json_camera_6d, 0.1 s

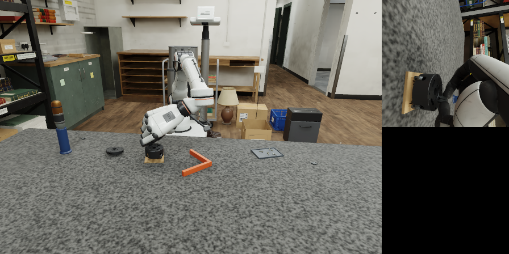R -175 64 1003, -57 51 64, -62 24 -75, 0, tips 25 51 154, 27 80 156, 9 64 89, -14 61 79, -31 60 72. Base. Camera 487, 1 -93 -36
{"arm": {"position": [-0.175, 0.064, 1.003], "rotation": [0.533, 0.827, -0.181, -0.622, 0.238, -0.746], "gripper": 0.000, "thumb": [0.025, 0.051, 0.154], "index": [0.027, 0.080, 0.156], "middle": [0.009, 0.064, 0.089], "ring": [-0.014, 0.061, 0.079], "little": [-0.031, 0.060, 0.072]}, "base": [0.000, 0.000, 0.000]}

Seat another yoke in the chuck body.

{"arm": {"position": [-0.174, 0.064, 1.003], "rotation": [0.473, 0.875, -0.104, -0.619, 0.245, -0.746], "gripper": 0.000, "thumb": [0.028, 0.065, 0.148], "index": [0.029, 0.065, 0.148], "middle": [0.009, 0.064, 0.089], "ring": [-0.014, 0.061, 0.079], "little": [-0.030, 0.059, 0.072]}, "base": [0.000, 0.000, 0.000]}
